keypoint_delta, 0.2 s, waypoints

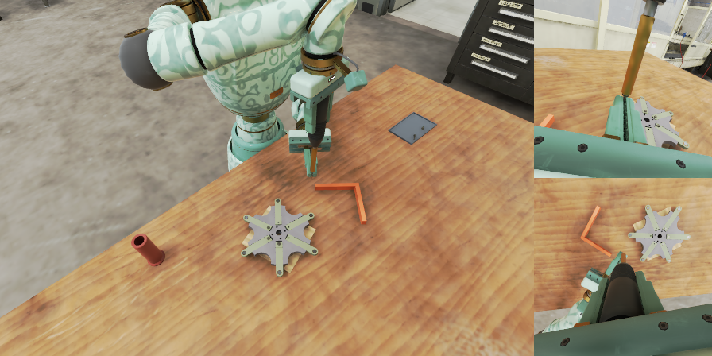R 77 384 442, 2 100 -2, -71 0 -71, 35. L 76 560 454, -2 18 -98, -100 0 2, 2. Base. Camera 712, -6 79 62, 100 7 0

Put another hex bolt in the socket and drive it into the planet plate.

R500502500493500492507500506 L499495500505497500496497500 B500501500
